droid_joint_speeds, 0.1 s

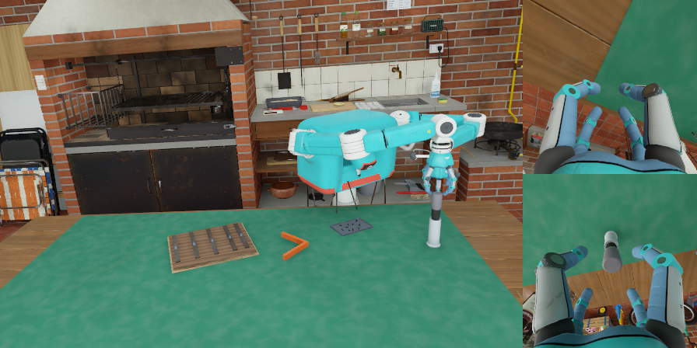R joints 102 21 -66 58 94 -101 -30, 532 -19 997, 0 0 -100, 1 100 0, 83, tips 0 -48 123, 48 0 123, 0 48 123, -48 0 123. L joints 73 64 -70 131 -94 87 33, 343 218 849, -2 1 -100, 65 -76 -2, 40, tips 0 27 123, 26 0 123, 0 -27 123, -27 0 123. Torso joints 364. Base. Camera 1422 -1127 1543, -85 41 -33, 46 89 -7

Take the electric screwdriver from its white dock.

[-0.04, -0.01, -0.01, 0.04, -0.02, 0.03, 0.03, 0.37, 0.000, 0.020, 0.000, -0.027, 0.000, 0.000, 0.000, -0.027, 0.000, 0.027, 0.000, 0.000, 0.00, 0.00, 0.00, 0.00, 0.00, 0.00, 0.00, 0.68, 0.000, 0.000, 0.000, 0.000, 0.000, 0.000, 0.000, 0.000, 0.000, 0.000, 0.000, 0.000, 0.000, 0.000, 0.000, 0.00]
